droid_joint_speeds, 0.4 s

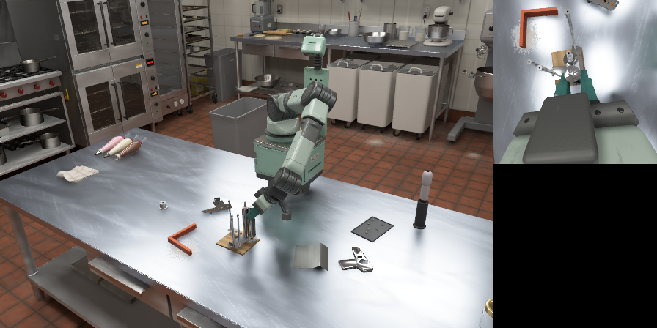R joints -56 64 -37 87 0 57 120, 461 125 132, 0 -63 -77, -100 -1 0, 24. Camera 1507 891 947, -72 -54 -43, -59 81 -4

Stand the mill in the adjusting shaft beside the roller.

[0.01, 0.00, 0.00, -0.01, 0.00, 0.01, 0.00, 1.00]
